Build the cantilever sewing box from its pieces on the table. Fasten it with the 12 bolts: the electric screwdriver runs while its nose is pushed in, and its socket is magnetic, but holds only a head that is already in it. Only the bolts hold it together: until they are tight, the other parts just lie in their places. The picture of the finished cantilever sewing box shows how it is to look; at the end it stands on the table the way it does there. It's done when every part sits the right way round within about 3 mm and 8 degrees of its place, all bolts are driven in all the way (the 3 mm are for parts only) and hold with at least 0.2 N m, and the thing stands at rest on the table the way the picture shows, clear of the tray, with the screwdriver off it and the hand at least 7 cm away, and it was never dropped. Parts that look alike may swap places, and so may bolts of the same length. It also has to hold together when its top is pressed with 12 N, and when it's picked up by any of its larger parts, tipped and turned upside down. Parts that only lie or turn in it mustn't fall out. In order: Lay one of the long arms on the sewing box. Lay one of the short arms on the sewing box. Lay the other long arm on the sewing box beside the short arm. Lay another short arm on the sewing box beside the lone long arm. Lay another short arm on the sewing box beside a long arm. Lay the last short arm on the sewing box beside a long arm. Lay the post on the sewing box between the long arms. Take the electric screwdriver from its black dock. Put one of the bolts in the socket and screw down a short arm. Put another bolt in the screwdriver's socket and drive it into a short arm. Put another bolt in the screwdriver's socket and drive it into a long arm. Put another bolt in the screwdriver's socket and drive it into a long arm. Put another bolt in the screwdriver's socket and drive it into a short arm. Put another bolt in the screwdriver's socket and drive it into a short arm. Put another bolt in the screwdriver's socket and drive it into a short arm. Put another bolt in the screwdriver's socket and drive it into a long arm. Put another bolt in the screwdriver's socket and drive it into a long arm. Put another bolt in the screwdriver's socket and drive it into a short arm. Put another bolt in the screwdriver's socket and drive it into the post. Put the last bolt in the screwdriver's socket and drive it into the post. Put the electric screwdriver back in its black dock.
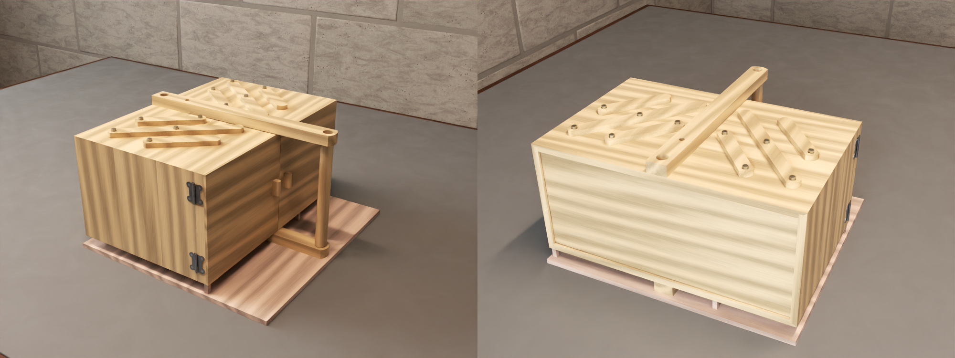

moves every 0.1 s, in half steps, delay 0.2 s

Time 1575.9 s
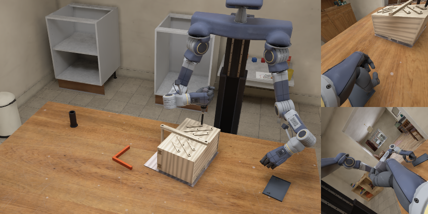C532 R573719638572496570569488429000t535564603i520539567m506537567r491533563l478531560e532752692 L638787576480591537587500549003t518467606i518440608m506457574r490460566l478461559e674749643

R502508503
R502506503
R500506504
hold
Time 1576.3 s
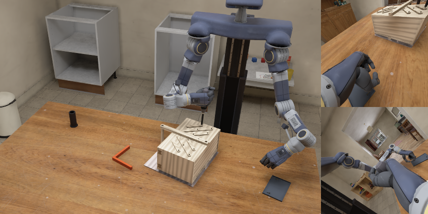C532 R573719639572497570569488429000t535564603i520539567m506537567r491533563l478531560e532752693 L638787576480591537587500549003t518467606i518440608m506457574r490460566l478461559e674749643

hold
hold
R500506500
hold
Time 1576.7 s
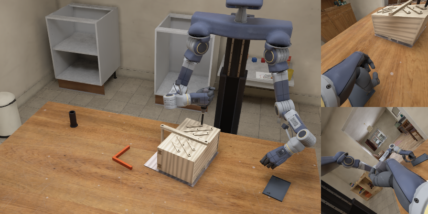C532 R573720639572498570569488429000t535564603i520539567m506537567r491533563l478531560e532752693 L638787576480591537587500549003t518467606i518440608m506457574r490460566l478461559e674749643

hold
R498506501l500510486
hold
hold
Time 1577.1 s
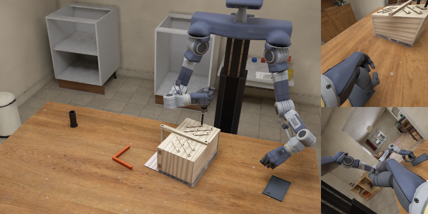C532 R573720639572498570569488429000t535564603i520539567m506537567r491533563l478531560e532752693 L638787576480591537587500549003t518467606i518440608m506457574r490460566l478461559e674749643

hold
R501508502
hold
hold
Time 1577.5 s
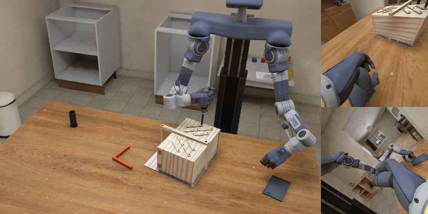C532 R573720639572498570569488429000t535564603i520539567m506537567r491533563l479531560e532752693 L638787576480591537587500549003t518467606i518440608m506457574r490460566l478461559e674749643

Rr498510490l499509486
R497508499
hold
R498508501m499507493
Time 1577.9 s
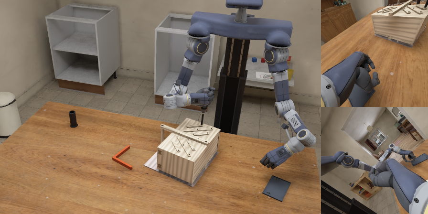C532 R573720639572498570569488429000t535564603i520539567m506537567r491533563l478531560e532752693 L638787576480591537587500549003t518467606i518440608m506457574r490460566l478461559e674749643

hold
hold
R500508500
R500510500
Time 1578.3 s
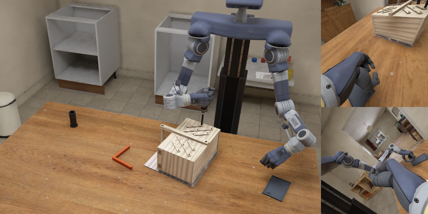C532 R573720639572498570569488429000t535564603i520538567m505537567r491533563l478531560e532752693 L638787576480591537587500549003t518467606i518440608m506457574r490460566l478461559e674749643

hold
hold
hold
R497508499r499510490
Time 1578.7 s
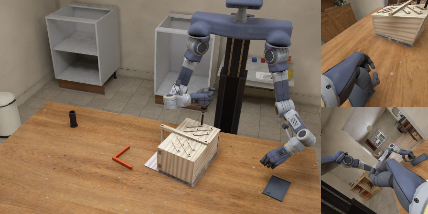C532 R574721639572498570569488429000t535564603i520539567m505537567r491533563l478531560e532752693 L638787576480591537587500549003t518467606i518440608m506457574r490460566l478461559e674749643

Ri500507493
hold
hold
hold
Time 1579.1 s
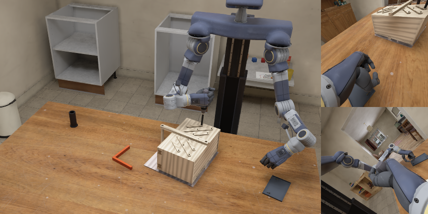C532 R573721639572498570569488429000t535564603i520539567m505537567r491533563l478531560e532752693 L638787576480591537587500549003t518467606i518440608m506457574r490460566l478461559e674749643

Rm500507492
Ri500506492
Rl500510486
hold
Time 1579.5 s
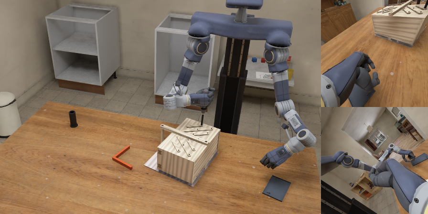C532 R573721639572498570569488429000t535564603i520539567m505537567r491533563l478531560e532752693 L638787576480591537587500549003t518467606i518440608m506457574r490460566l478461559e674749643

hold
Ri501507493
hold
hold
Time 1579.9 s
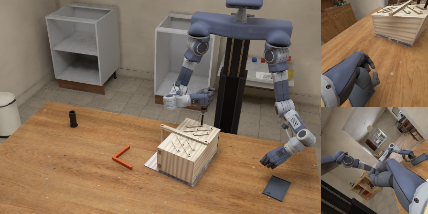C532 R573721639571498570569488429000t535564603i520538567m505537567r491533563l478531560e532752693 L638787576480591537587500549003t518467606i518440608m506457574r490460566l478461559e674749643

hold
Rm500508493
hold
hold
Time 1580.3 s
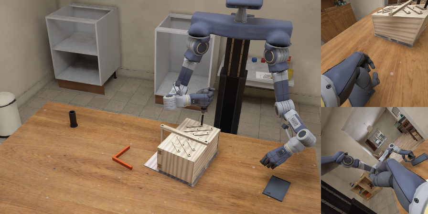C532 R573721639572498570569488429000t535564603i520538567m506537567r491533563l478531560e532752693 L638787576480591537587500549003t518467606i518440608m506457574r490460566l478461559e674749643

hold
Rl499510487
hold
hold
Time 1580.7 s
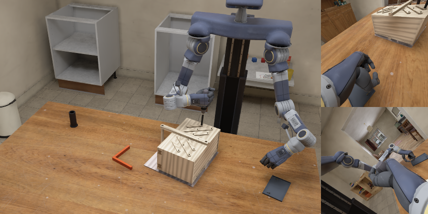C532 R573721639572498570569488429000t535564603i520538567m506537567r491533563l478531560e532752693 L638787576480591537587500549003t518467606i518440608m506457574r490460566l478461559e674749643

Rl500509487
hold
Rr498510491
hold
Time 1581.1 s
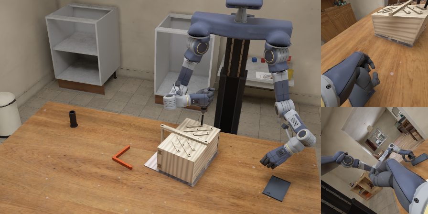C532 R573721639572498570569488429000t535564603i520538567m506537567r491533563l478531560e532752693 L638787576480591537587500549003t518467606i518440608m506457574r490460566l478461559e674749643

Rm499507493
hold
hold
hold
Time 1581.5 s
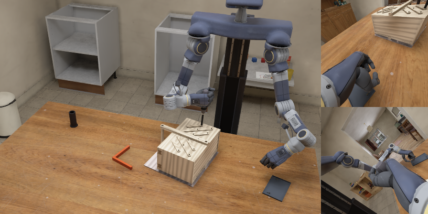C532 R573721639572498570569488429000t535564603i520539567m505537567r490533563l478531560e532752693 L638787576480591537587500549003t518467606i518440608m506457574r490460566l478461559e674749643

hold
hold
Rr499510490
hold
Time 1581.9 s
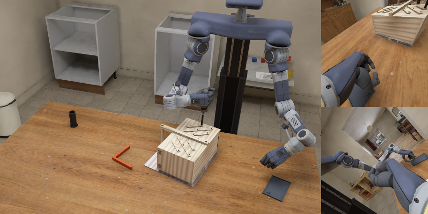C532 R573721639572498570569488429000t535564603i520539567m505537567r490533563l478531560e532752693 L638787576480591537587500549003t518467606i518440608m506457574r490460566l478461559e674749643

hold
hold
hold
hold
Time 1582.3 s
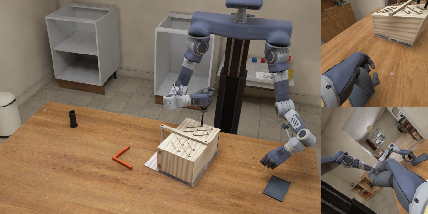C532 R573721639572498570569488429000t535564603i520539567m505537567r491533563l478531560e532752693 L638787576480591537587500549003t518467606i518440608m506457574r490460566l478461559e674749643

hold
Rm500507493
hold
hold
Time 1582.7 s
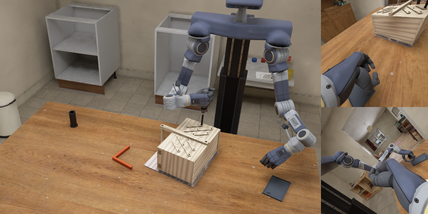C532 R573721639572498570569488429000t535564603i520539567m505537567r491533563l478531560e532752693 L638787576480591537587500549003t518467606i518440608m506457574r490460566l478461559e674749643

hold
hold
hold
hold
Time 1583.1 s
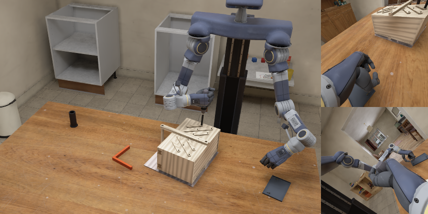C532 R573721639572498570569488429000t535564603i520539567m505537567r491533563l478531560e532752693 L638787576480591537587500549003t518467606i518440608m506457574r490460566l478461559e674749643

hold
hold
Rm500507492
hold
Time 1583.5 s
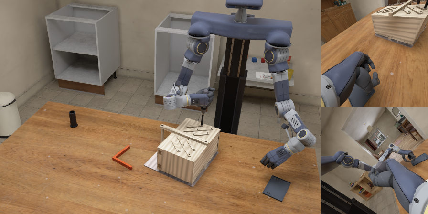C532 R573721639572498570569488429000t535564603i520539567m505537567r491533563l478531560e532752693 L638787576480591537587500549003t518467606i518440608m506457574r490460566l478461559e674749643

Ri501506492
hold
hold
hold
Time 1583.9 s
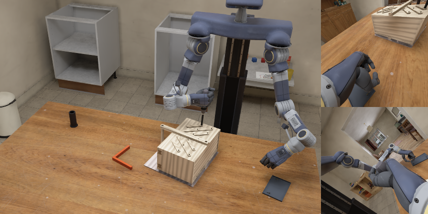C532 R573721639572498570569488429000t535564603i520538567m506537567r491533563l478531560e532752693 L638787576480591537587500549003t518467606i518440608m506457574r490460566l478461559e674749643

hold
hold
hold
hold
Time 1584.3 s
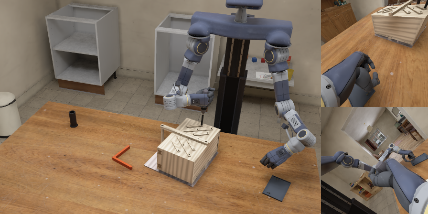C532 R573721639572498570569488429000t535564603i520538567m506537567r491533563l478531560e532752693 L638787576480591537587500549003t518467606i518440608m506457574r490460566l478461559e674749643

hold
hold
hold
hold
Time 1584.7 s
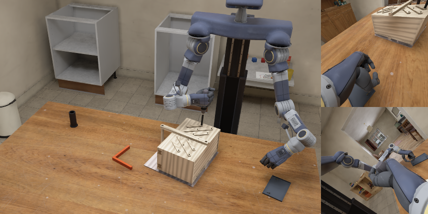C532 R573721639572498570569488429000t535564603i520538567m506537567r491533563l478531560e532752693 L638787576480591537587500549003t518467606i518440608m506457574r490460566l478461559e674749643

hold
hold
Rm499507493
Rl499508487
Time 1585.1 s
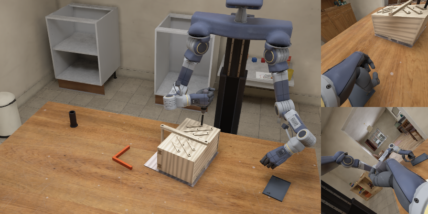C532 R573721639572498570569488429000t535564603i520538567m506537567r491533563l478531560e532752693 L638787576480591537587500549003t518467606i518440608m506457574r490460566l478461559e674749643

hold
hold
hold
hold
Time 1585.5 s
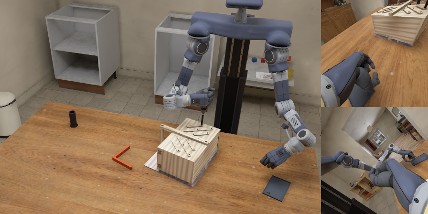C532 R573721639572498570569488429000t535564603i520538567m505537567r491533563l478531560e532752693 L638787576480591537587500549003t518467606i518440608m506457574r490460566l478461559e674749643

Rl500509487
hold
hold
Ri500507493m500507493
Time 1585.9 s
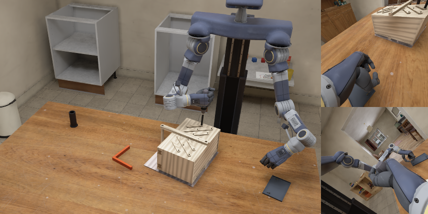C532 R573721639572498570569488429000t535564603i520538567m505537567r491533563l478531560e532752693 L638787576480591537587500549003t518467606i518440608m506457574r490460566l478461559e674749643

hold
hold
hold
hold
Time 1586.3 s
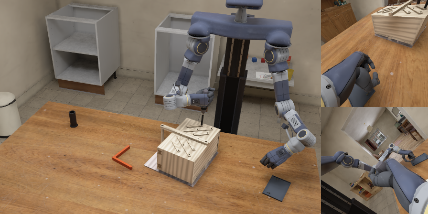C532 R573721639572498570569488429000t535564603i520539567m505537567r491533563l478531560e532752693 L638787576480591537587500549003t518467606i518440608m506457574r490460566l478461559e674749643

hold
hold
hold
Ri501506492
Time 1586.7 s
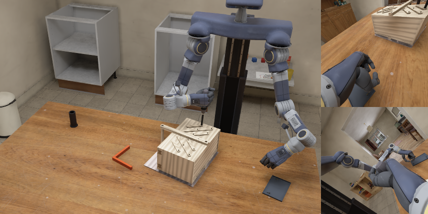C532 R573721639572498570569488429000t535564603i520539567m505537567r491533563l478531560e532752693 L638787576480591537587500549003t518467606i518440608m506457574r490460566l478461559e674749643

hold
R498504501
R498502501l500509487
R497498499
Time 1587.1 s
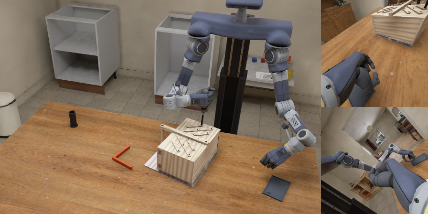C532 R573721639572498570569488429000t535564603i520538567m505537567r491533563l478531560e532752693 L638787576480591537587500549003t518467606i518440608m506457574r490460566l478461559e674749643

R497492499
R497490499l501508487
R497486499
R497478502
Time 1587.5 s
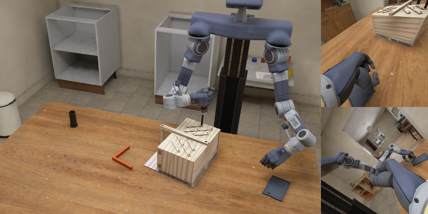C532 R573720638571496570569489429000t535564603i520538567m505537567r491533563l478531561e532752693 L638787576480591537587500549003t518467606i518440608m506457574r490460566l478461559e674749643

R500474504498500501500
R506472506496498505500l500508487
R512474509492494509500
R518480511485490514500
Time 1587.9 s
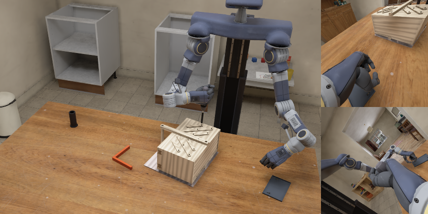C532 R573714638571497570570489429000t535564603i520538567m505537567r491533563l478531561e530751691 L638787576480591537587500549003t518467606i518440608m506457574r490460566l478461559e674749643

R529492513478484518500
R537504516472480523500
R542514517467478526500e467474459
R543524519464476526500e458468460
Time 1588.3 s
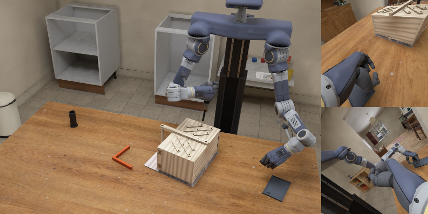C532 R579714641561517577579488440000t535564603i520538567m505537567r491533563l478531561e524748684 L638787576480591537587500549003t518467606i518440608m506457574r490460566l478461559e674749643

R542534517463474524500e463468459
R540542514462474522500
R538548513461474520500
R533554513460474519500
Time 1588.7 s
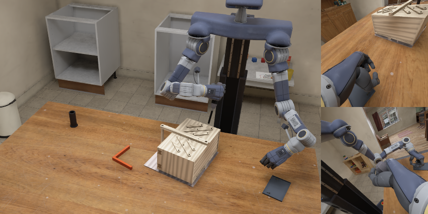C532 R587723645540548578591490460000t535564603i520538567m505537567r491533563l478531561e518741675 L638787576480591537587500549003t518467606i518440608m506457574r490460566l478461559e674749643

R530562515461472516500e488480472
R526568517463470512500e485480479
R518576519465470511500
R515582521466470508500e506504499
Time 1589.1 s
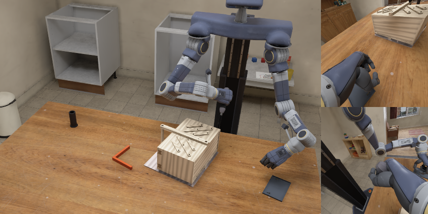C532 R593738647516572567598493484000t535564603i520538567m505537567r491533563l478531561e517738669 L638787576480591537587500549003t518467606i518440608m506457574r490460566l478461559e674749643

R512582521467466503500
R507580519468464500500
R502580520471462498500m500507492
R499578519475460496500
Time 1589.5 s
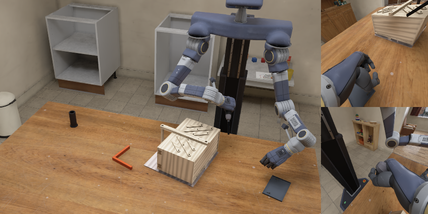C532 R595758651498586550599496511000t535564603i520538567m505537567r491533563l478531561e519740669 L638787576480591537587500549003t518467606i518440608m506457574r490460566l478461559e674749643

R500576516475460493500i500507493e504504502
R500572512480460493500
R498564508485464495500
R499554505490470494500
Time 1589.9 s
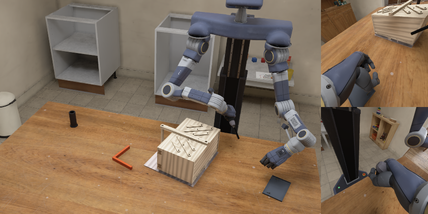C532 R595774653489593535592496538000t535564603i520539567m506537567r491533563l478531561e520741670 L638787576480591537587500549003t518467606i518440608m506457574r490460566l478461559e674749643

R499538505493478495500
R500522504494486497500
R501510502496492498500
Ri501506492
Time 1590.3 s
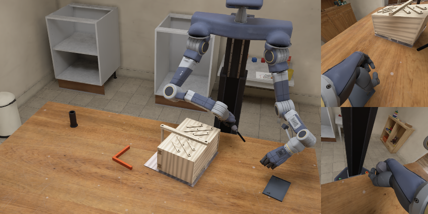C532 R594785654486595527582496557000t535564603i520539567m505537567r491533563l478531561e522741668 L638787576480591537587500549003t518467606i518440608m506457574r490460566l478461559e674749643

Rm500507493
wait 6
Rr499510489
R499498503
hold
hold
Rr499510490
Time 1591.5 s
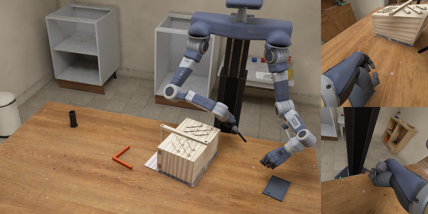C532 R594786654486596526581496559000t535564603i520538567m506537567r491533563l478531560e523741668 L638787576480591537587500549003t518467606i518440608m506457574r490460566l478461559e674749643

hold
hold
hold
hold
hold
hold
hold
hold
Rl500508487
hold
hold
hold
hold
hold
hold
Rr499510491
hold
hold
hold
hold
hold
Rm499507493
Ri501507493
hold
hold
hold
hold
Rm500507493
hold
hold
hold
hold
hold
Ri501506492
Rr498510490
hold
hold
hold
Rr499510490
hold
hold
Rm500507492
hold
hold
Ri500507492
hold
hold
hold
hold
hold
hold
hold
Rm500507493r499510490
hold
hold
hold
hold
hold
hold
Ri501506493
hold
hold
hold
hold
hold
hold
hold
hold
hold
hold
Rl501508486
hold
hold
hold
hold
hold
hold
Rl500508487
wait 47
L500498504502498499500
L499500505505496497500t500502500i500498500
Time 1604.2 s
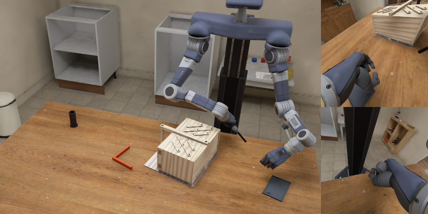C532 R594786654486596526581496559000t535564603i520538567m506537567r491533563l478531560e523741668 L638787576480591537587500549003t518467606i518440608m506457574r490460566l478461559e674749643

L498504508512490493500
L497506511521484488500
Rm499508493 L496508514528478484500
L499508514534472478500
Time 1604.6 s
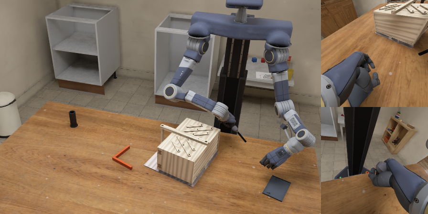C532 R594786654486596526581496559000t535564603i520539567m506537567r491533563l478531560e523741668 L638788577481589542584493554006t518468606i518438608m506457574r490460566l478461559e674749643

L499508514536468474500
L496506514535464473500
L496504514532462472500
Rm500507493 L497500511531462473500
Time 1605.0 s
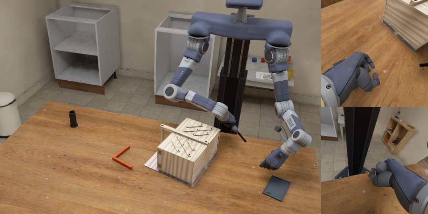C532 R594786654486596526581496559000t535564603i520539567m505537567r491533563l478531560e523741668 L638790581483577562563460566006t518468606i518438608m506457574r490460566l478461559e673748641

L499500510530460471500
L500500507528458468500
L500498504522458466500
L502496503520458467500e501494486
